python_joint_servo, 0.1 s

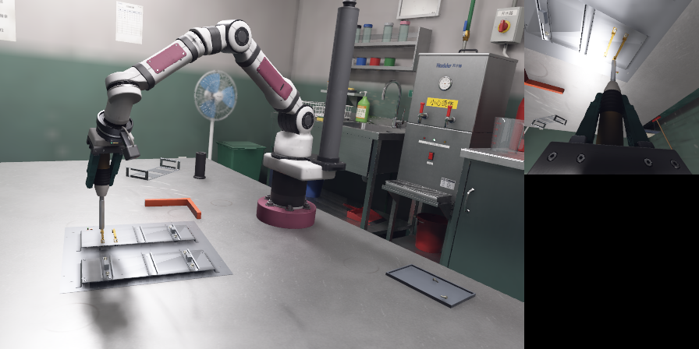R joints -8 48 76 -54 72 89, 502 -52 128, 6 -49 -87, 99 13 -1, 33. Camera 711 862 376, -57 -79 -22, -82 56 10
arm.servo_j([-0.138, 0.830, 1.332, -0.948, 1.255, 1.545])
arm.gripper.move(0.033)

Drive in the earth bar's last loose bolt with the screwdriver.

arm.servo_j([-0.137, 0.836, 1.335, -0.944, 1.244, 1.552])
arm.gripper.move(0.001)
